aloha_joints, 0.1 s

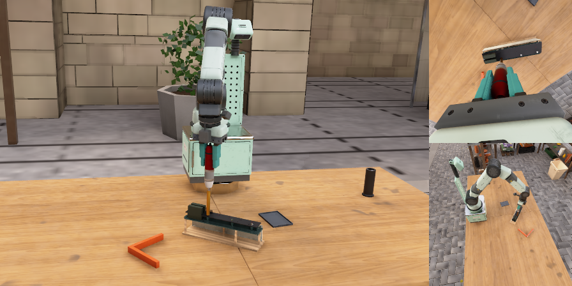R joints 6 32 -7 102 7 51 19, 459 -119 254, -7 4 -100, 59 81 0, 30. Camera 1820 -398 693, -94 20 -26, 20 98 3
[0.109, 0.553, -0.129, 1.778, 0.122, 0.896, 0.329, 0.32]

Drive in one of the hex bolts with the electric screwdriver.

[0.107, 0.569, -0.131, 1.780, 0.119, 0.881, 0.332, 0.00]
